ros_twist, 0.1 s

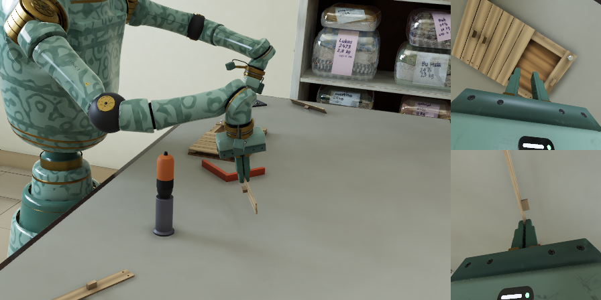R 616 -201 85, 10 18 -98, -88 -43 -17, 2. L 477 323 90, -22 -24 -95, -29 94 -17, 24. Base. Camera 897 -1514 643, -23 91 -34, 96 26 6

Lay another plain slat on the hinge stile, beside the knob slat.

right_twist: {linear: {x: -0.023, y: 0.068, z: 0.042}, angular: {x: 0.41, y: -0.14, z: -0.54}}
right_gripper: {position: 0.000}
left_twist: {linear: {x: 0.013, y: -0.113, z: 0.022}, angular: {x: -0.33, y: 0.42, z: 0.45}}
left_gripper: {position: 0.024}
cmd_vel: {linear: {x: 0.000, y: 0.000}, angular: {z: 0.00}}
